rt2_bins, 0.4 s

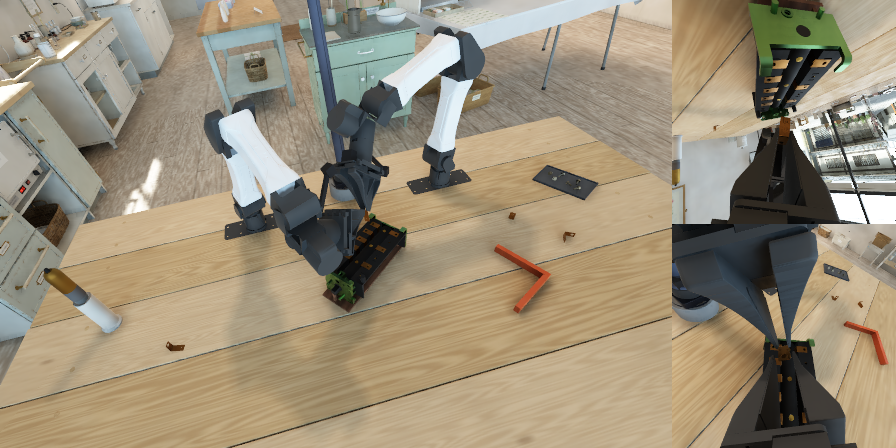R 278 -27 161, -37 73 -57, 66 64 40, 22. L 256 1 152, 71 -36 -61, 65 65 38, 13. Camera 820 -148 682, -70 9 -70, 23 97 -11

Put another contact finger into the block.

0 130 125 131 128 127 129 180 128 128 128 128 128 128 214
